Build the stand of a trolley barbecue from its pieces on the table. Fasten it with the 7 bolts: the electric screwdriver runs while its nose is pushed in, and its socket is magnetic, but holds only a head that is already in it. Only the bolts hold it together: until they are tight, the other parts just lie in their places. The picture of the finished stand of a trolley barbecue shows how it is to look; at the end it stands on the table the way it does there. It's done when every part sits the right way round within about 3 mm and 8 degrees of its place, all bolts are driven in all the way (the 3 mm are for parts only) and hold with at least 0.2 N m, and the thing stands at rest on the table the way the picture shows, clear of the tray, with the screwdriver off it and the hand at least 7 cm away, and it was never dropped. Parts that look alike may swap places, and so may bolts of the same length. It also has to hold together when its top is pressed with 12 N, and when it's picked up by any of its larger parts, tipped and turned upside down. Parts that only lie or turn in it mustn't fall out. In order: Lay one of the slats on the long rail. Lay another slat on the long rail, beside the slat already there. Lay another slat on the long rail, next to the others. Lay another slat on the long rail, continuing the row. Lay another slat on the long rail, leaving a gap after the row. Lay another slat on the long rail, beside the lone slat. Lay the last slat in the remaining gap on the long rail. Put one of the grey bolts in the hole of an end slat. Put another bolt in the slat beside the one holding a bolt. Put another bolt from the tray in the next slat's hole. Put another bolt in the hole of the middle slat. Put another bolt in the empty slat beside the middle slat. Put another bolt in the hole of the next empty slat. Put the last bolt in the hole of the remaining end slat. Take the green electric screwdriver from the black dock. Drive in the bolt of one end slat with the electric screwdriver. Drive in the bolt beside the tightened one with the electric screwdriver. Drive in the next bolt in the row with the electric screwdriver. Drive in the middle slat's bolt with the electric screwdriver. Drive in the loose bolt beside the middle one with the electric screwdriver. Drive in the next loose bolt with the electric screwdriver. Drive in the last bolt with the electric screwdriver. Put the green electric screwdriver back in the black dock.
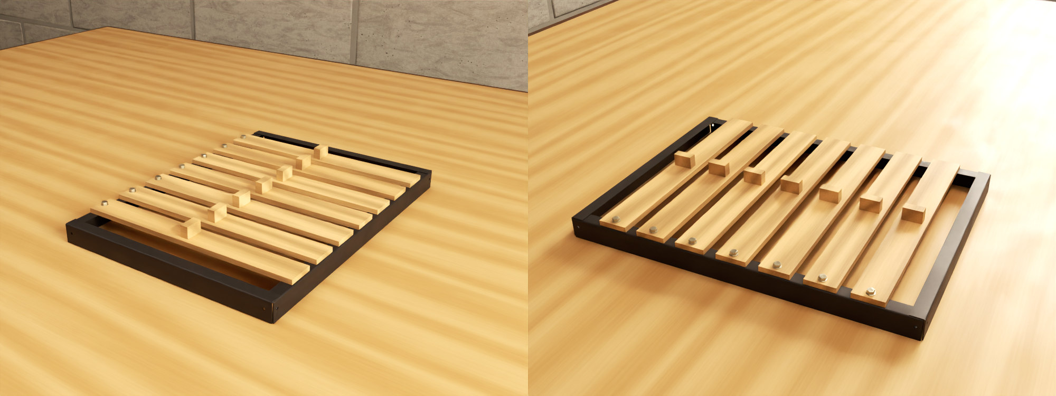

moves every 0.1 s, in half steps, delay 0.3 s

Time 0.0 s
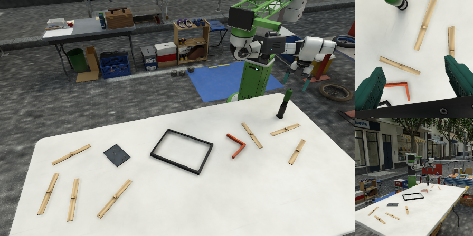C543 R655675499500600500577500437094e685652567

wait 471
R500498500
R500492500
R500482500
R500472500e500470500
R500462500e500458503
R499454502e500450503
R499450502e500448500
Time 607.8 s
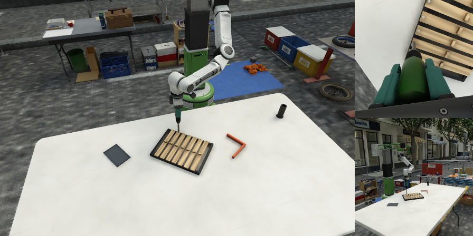C543 R494712487500600500507501400037e560644536

R500514500
R499512502
hold
hold
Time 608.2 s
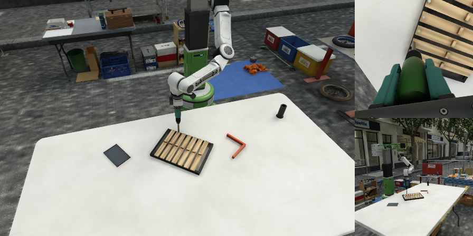C543 R494713487500600501507501400037e560644536

R500510500
hold
hold
R502510501
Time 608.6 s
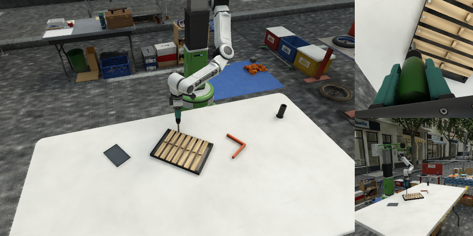C543 R494714487500600501508501400037e559644536

hold
hold
hold
hold
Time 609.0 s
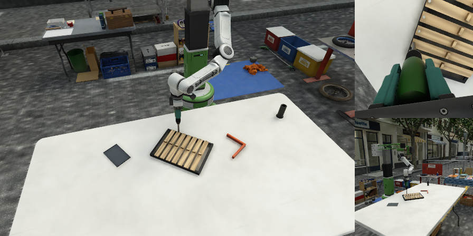C543 R494714487500600501508501400037e559644536

hold
R502510501
hold
hold
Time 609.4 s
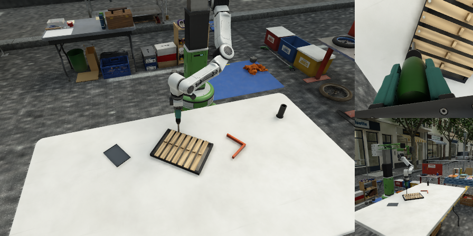C543 R494714487500600501508501400037e560644536

hold
hold
hold
hold
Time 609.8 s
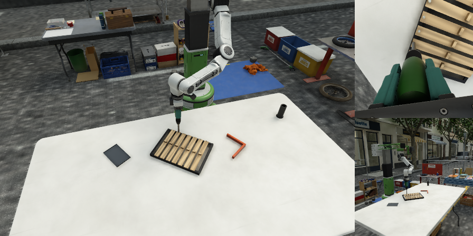C543 R494714487499600501507501400037e560645536

R502510501
R500510500
hold
hold
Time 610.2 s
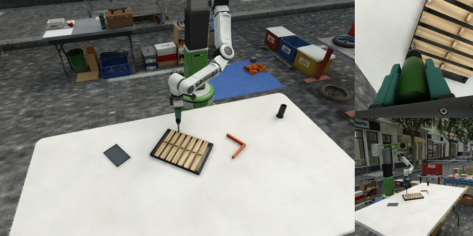C543 R494714487499600500507501400037e560645536

hold
hold
hold
hold
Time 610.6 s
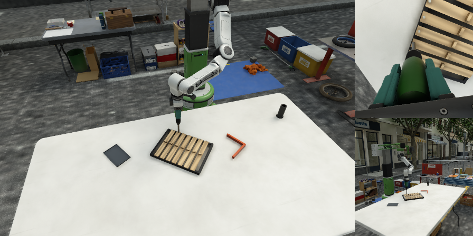C543 R494715487500600501508501400037e559645536

hold
hold
R500510500
hold
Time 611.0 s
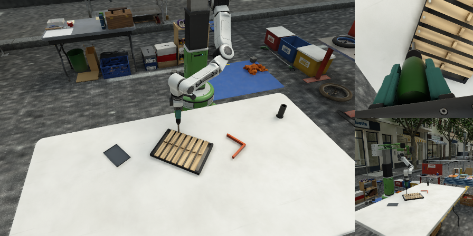C543 R494715487500600501508501400037e559645536

hold
hold
hold
hold
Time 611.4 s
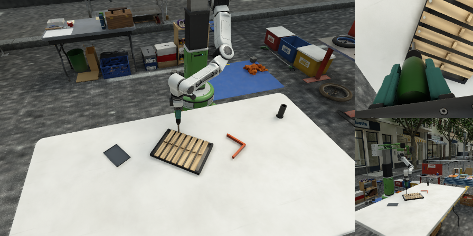C543 R494715487500600501508501400037e559645536

hold
hold
hold
hold
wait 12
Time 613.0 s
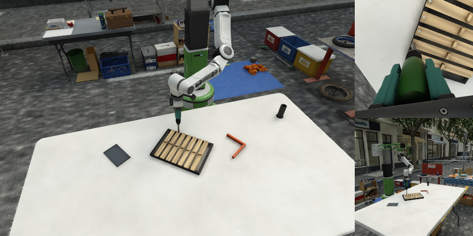C543 R494715487500600501508501400037e559645536

hold
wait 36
R506506502499500504500
R514500502498500509500
R524498502497500519500e557520516
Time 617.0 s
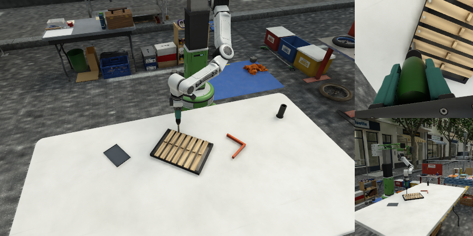C543 R494715487500600501507501400037e559645536

R534502503498500524500
R541506503496500530500
R546510504496500533500
R546514504497500534500
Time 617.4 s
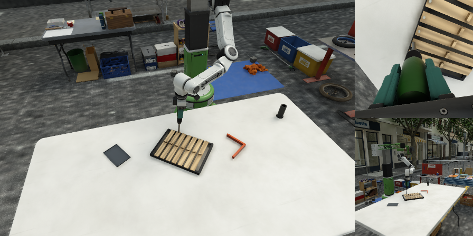C543 R497714487490599500508501400037e566647538

R544516503497500532500
R537516502497500529500
R533516501497500526500
R524510502497500519500
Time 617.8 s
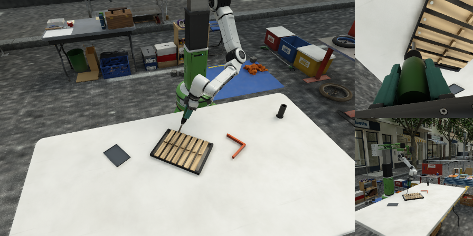C543 R507716488465594498507501400037e581657549

R513502500497500510500
R501486498498500499500
R491472495500500487500
R482464493502500478500
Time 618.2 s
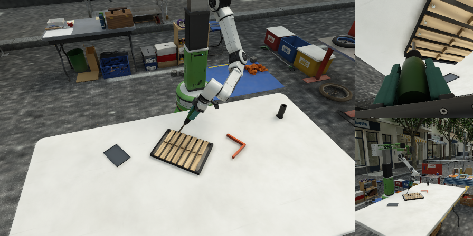C543 R513719489449586497507500400037e587664559

R476460491503500471500
R473464488503500466500
R472470487501500464500e457440430
R471480489503500466500
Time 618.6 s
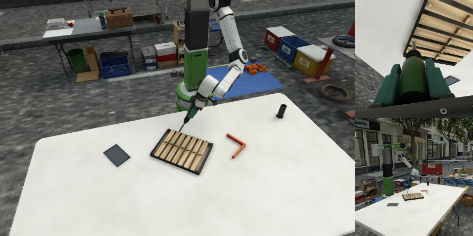C543 R510713487459591497507500400037e587660555

R472488487504500467500
R475494490502500473500
R481494492499500479500
R488498495500500484500
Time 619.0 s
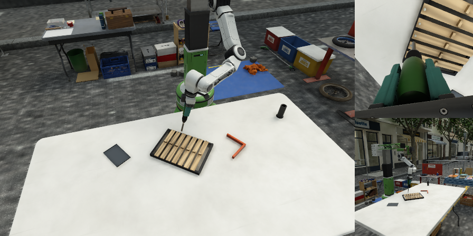C543 R504708485484599500507501400037e578649541

R493502496
R496502499500500497500
R500500500
hold
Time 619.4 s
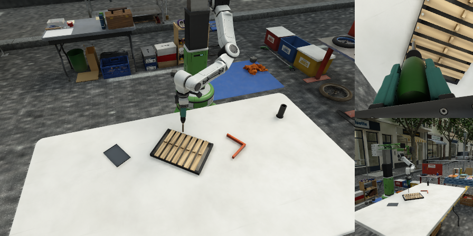C543 R501708483499600500507500400037e566642535

hold
R499498502
hold
hold
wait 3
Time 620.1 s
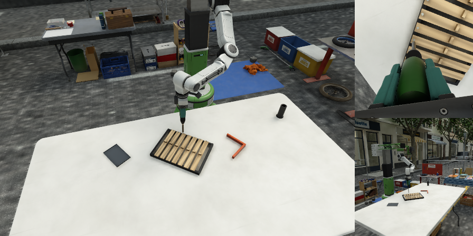C543 R501709483500600500507500400037e565642535

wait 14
R502498501
R503502500
R506504499
R506504499
R507504501
R506504499
R501502498
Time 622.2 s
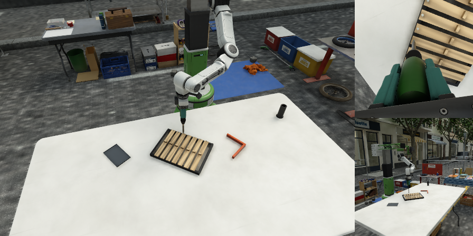C543 R501710483500600500507500400037e565642535

R500502500
hold
R500502500
hold
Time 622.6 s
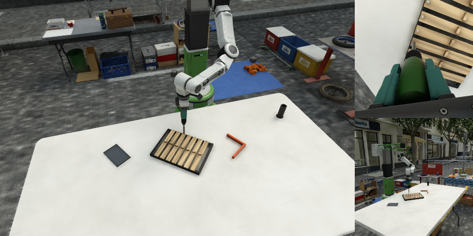C543 R502711483500600500507500400037e566643535

R500500500
R500500500
R502502501
R500502503
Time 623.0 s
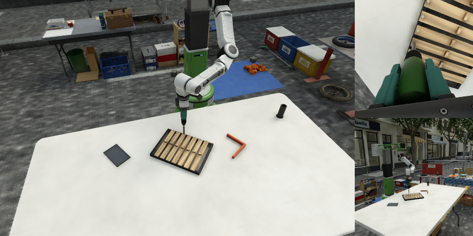C543 R502712483500600500507500400037e565643535

R500504503
R500508503
R502510501
R502510501
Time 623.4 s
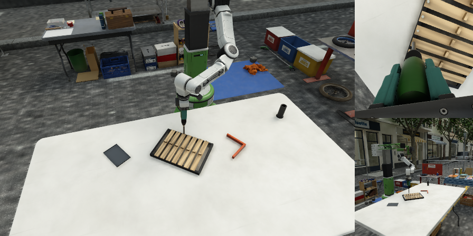C543 R502712483500600500507500400037e566643536

R502512501
R500512503
R500510500
R500510503
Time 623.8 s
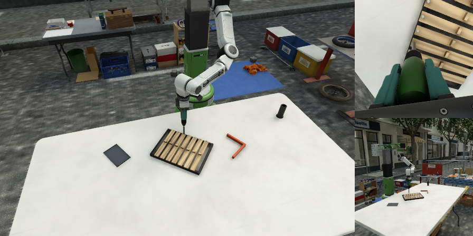C543 R502713483500600500507500400036e565643536

R499510502
hold
R500510500
hold
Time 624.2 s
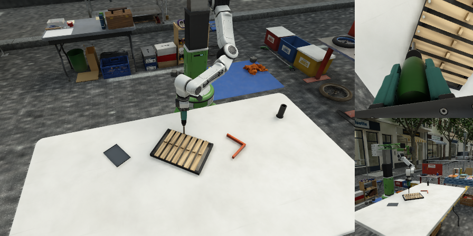C543 R502714483500600500507500400037e565644536

hold
R499510502
hold
hold
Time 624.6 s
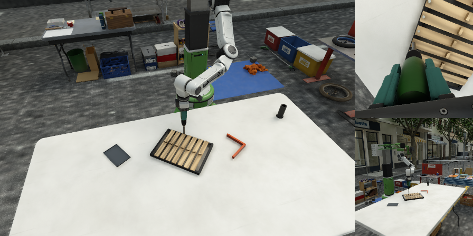C543 R502714483500600500507500400037e565644536

R500510503
hold
hold
R500510500
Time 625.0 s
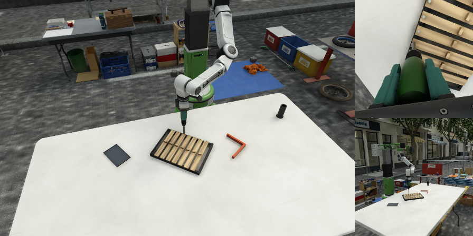C543 R502714483500600500507500400037e565644536

hold
hold
hold
R500510500
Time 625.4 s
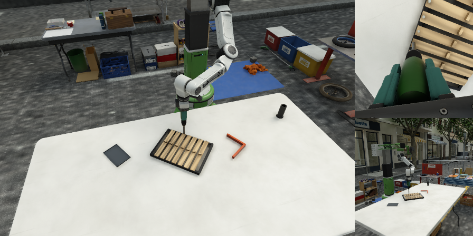C543 R502714483500600500507500400037e565644536

hold
hold
hold
hold
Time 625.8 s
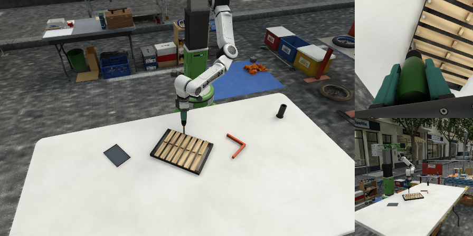C543 R502714483500600501507501400037e565644536

hold
hold
R500510503
hold
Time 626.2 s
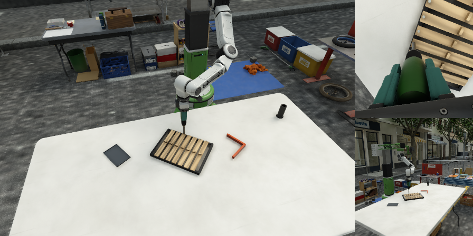C543 R502715483500600501507501400037e564644536

R502510501
hold
hold
R500512503
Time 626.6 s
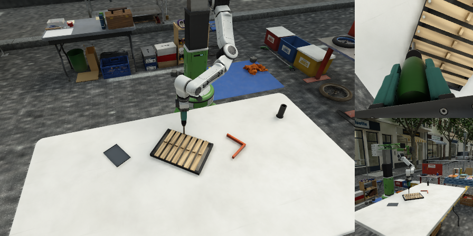C543 R502715483500600500507500400037e565644536

hold
R500512500
R500512500
hold
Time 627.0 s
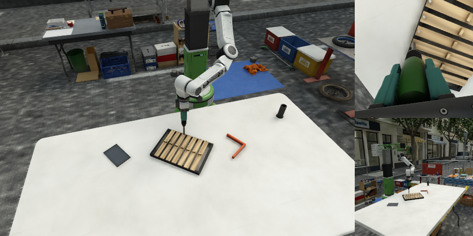C543 R502715483500600500508500400037e565644536

hold
hold
hold
hold
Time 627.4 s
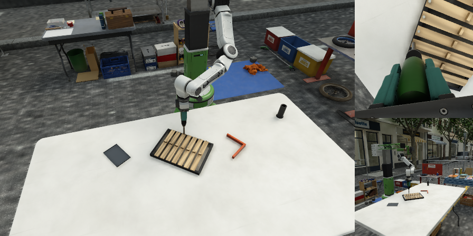C543 R502715483500600501507501400037e564644536

hold
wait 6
R504508501499500504500
R512502502498500509500
R523500504499500517500
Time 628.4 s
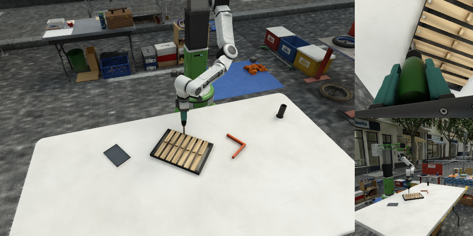C543 R502715483500600501507501400037e564644536

R533502507498500524500
R542506506497500532500e574538543
R545508506497500532500
R543512505499500533500
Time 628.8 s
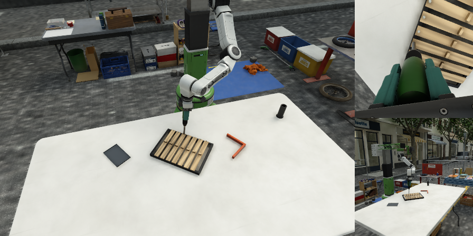C543 R506714483491600500507500400037e570646538

R543516505499500533500
R540516505497500532500
R535514505497500526500
R524508502497500519500
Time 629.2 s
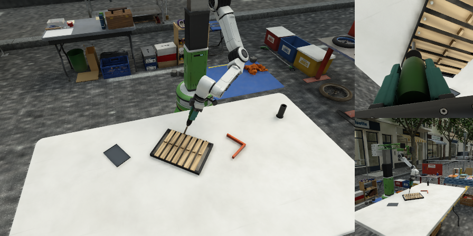C543 R515716484466594498507500400037e585655549

R516500500500500510500
R504486498500500500500
R493472496500500490500
R482464493503500481500
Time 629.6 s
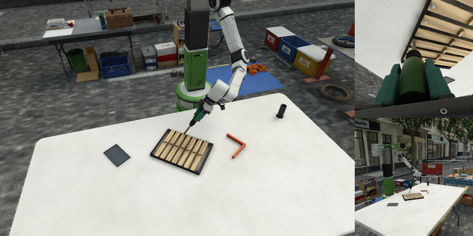C543 R521718485450586496508500400037e590662559

R476462491505500473500
R473466488503500466500
R470470486501502464500e463442432
R469480487503502466500
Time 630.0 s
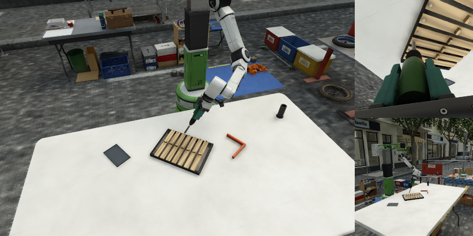C543 R519713484459591497508500400037e590659555

R471486489503500466500
R475494492501500470500
R480496493501500477500
R487500494502500486500
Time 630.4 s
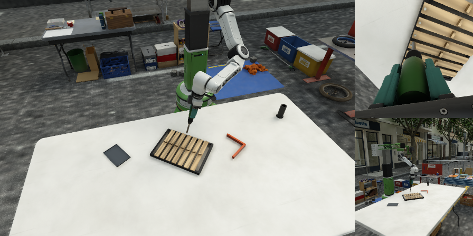C543 R514708481480598499507500400037e582648542

R491502495501500493500
R497502497500500497500
R500500500
hold
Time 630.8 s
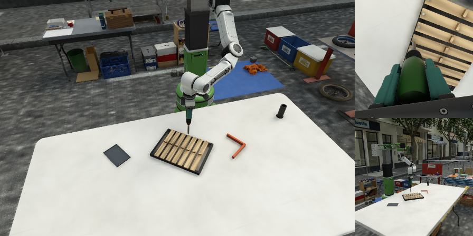C543 R509708479499600500507500400037e571641535

hold
R500498500
hold
hold
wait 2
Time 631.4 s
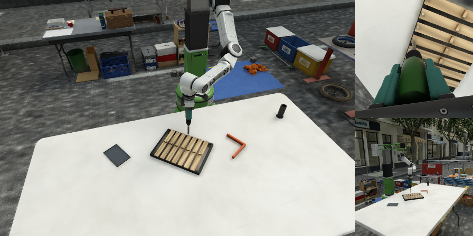C543 R509709479500600500507500400037e570641535

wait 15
R503500500
R506502499
R506504499
R506504499
R506504499
R504504498
hold
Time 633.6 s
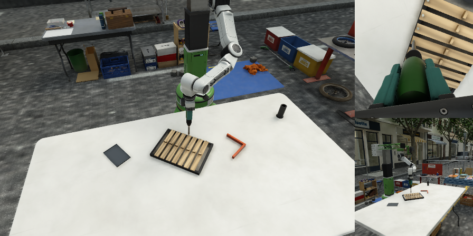C543 R510710479500600500507500400037e570642535

R500502500
R499502502
hold
R500500500
